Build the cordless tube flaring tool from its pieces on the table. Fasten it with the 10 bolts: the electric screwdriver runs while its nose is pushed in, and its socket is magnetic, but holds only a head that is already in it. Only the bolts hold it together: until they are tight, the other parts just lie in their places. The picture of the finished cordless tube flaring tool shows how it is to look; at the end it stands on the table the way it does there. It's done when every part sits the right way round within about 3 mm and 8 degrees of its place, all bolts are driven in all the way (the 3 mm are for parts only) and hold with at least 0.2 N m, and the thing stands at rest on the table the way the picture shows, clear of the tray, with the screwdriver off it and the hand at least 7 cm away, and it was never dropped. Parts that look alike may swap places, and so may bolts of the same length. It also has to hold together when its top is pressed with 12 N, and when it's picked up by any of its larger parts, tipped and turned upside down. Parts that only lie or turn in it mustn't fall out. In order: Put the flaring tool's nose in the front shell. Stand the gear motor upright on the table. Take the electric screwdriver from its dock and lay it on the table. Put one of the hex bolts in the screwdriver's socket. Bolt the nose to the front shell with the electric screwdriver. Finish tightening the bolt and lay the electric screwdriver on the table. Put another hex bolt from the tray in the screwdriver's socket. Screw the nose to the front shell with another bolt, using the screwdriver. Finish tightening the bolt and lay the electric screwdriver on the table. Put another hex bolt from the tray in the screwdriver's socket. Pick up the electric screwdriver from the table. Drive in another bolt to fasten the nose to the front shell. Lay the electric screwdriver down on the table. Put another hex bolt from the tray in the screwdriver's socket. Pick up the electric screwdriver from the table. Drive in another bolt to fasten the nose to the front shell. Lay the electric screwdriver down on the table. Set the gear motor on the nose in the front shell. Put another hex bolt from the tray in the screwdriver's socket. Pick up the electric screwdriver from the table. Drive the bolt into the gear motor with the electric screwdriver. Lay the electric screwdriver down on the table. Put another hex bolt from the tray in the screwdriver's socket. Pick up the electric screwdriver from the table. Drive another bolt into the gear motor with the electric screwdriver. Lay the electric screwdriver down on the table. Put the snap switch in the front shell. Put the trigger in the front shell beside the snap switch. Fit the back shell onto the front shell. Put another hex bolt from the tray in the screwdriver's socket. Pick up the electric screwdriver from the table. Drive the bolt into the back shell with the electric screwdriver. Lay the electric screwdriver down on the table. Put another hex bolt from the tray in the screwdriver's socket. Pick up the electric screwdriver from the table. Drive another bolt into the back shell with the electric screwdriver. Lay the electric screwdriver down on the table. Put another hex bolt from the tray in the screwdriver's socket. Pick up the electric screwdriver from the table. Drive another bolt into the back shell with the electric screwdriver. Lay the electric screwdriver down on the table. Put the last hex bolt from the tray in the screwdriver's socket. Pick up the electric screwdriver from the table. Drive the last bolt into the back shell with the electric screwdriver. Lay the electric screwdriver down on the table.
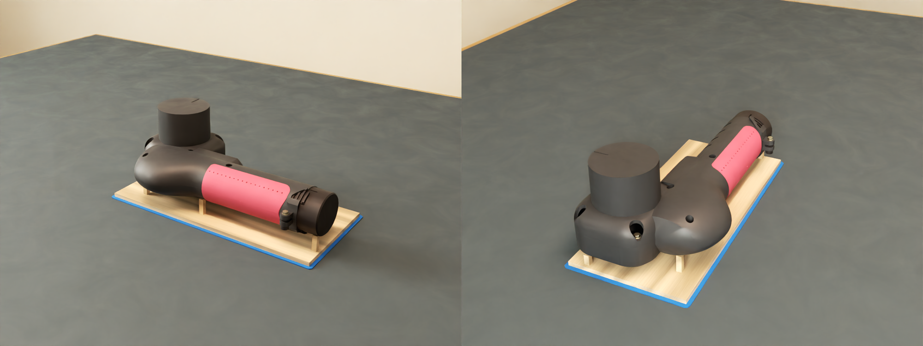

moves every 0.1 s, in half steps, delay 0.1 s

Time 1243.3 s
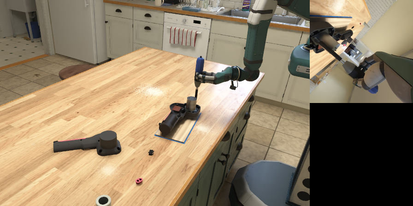C528 R557610530409499541459497409026t516526624i524567626m507567625e618519535

hold
hold
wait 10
R498500502
R496502502
R496504502
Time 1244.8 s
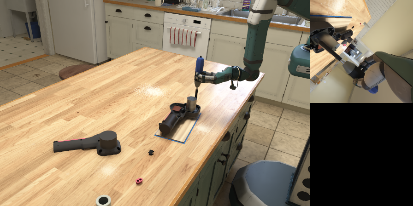C528 R556610530409499541459497409026t516526624i524567626m507567625e618519536

R498506500
R500508500
R500508500
hold
hold
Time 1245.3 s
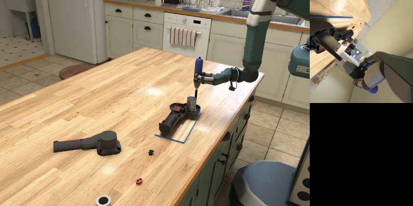C528 R556611530409499541459496409026t515526624i524567626m506567625e617520535

R500504500500500500500t505530489
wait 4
Rt506530489
hold
R500502502
R500496502
R500492502
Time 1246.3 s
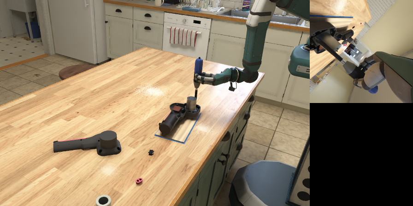C528 R556611530409499541459496409026t515526624i523567626m506567625e618520536

R502492500
R500492500
hold
hold
Rt504530489
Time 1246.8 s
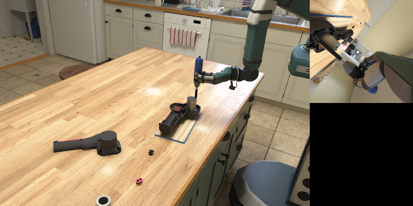C528 R556610530409499541459497409026t516526624i524567626m507567625e618519536

hold
hold
hold
hold
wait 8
R502498500500500502500
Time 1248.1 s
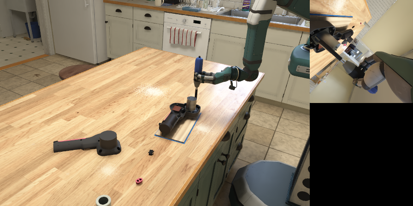C528 R556610530409499541459497409026t516526624i524567626m507567625e618519536

R504500498501500508500
R506502499501500510500
hold
R500498500500500504500
hold
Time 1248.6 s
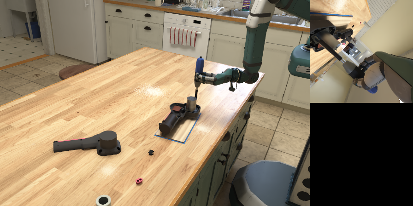C528 R557610530409494541459496409026t516526624i524567626m507567625e617522535

R500498500
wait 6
Rm499485493
hold
hold
Ri498484495
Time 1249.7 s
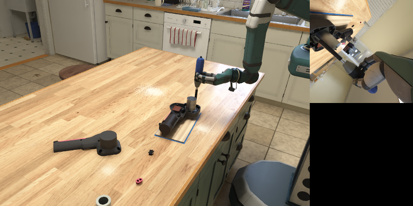C528 R557610530409494541459495409026t516526624i524567626m507567625e617522535

hold
R498498500
R496500500
R496502500
R498504500
R500506500
R502506500
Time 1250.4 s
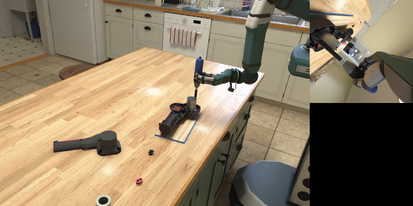C528 R556611530409494541459495409026t516526624i524566626m507567625e616523535

hold
R502504500
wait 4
Rt506530489
R500502500
hold
hold
R500498500
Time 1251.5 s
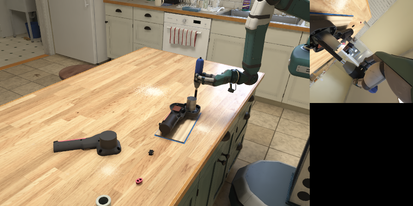C528 R556611530409494541460495409026t515526624i524566626m507567625e616523535

R500494500
R500492500
R500492498
R500492498
hold
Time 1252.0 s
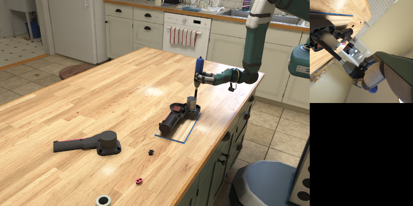C528 R556610530409494541460496409026t516526624i524566626m507567625e617522535

hold
hold
hold
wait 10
R500500500498500502500
R502500500496500504500
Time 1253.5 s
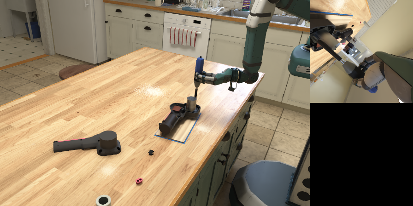C528 R556610529409494541460496409026t516526624i524566626m507567625e617521535

R502500500495500506500
Rt506531489m498485494
hold
hold
hold
